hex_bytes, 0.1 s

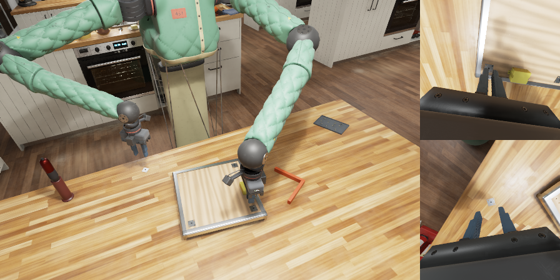R -349 722 820, 0 100 0, 96 0 -29, 38. L 91 725 559, 0 100 0, -18 0 98, 9. Base. Camera 821, -4 63 77, 100 7 0

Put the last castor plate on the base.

7FC8068127FC8047E4E49800800800800800800EA4800800800
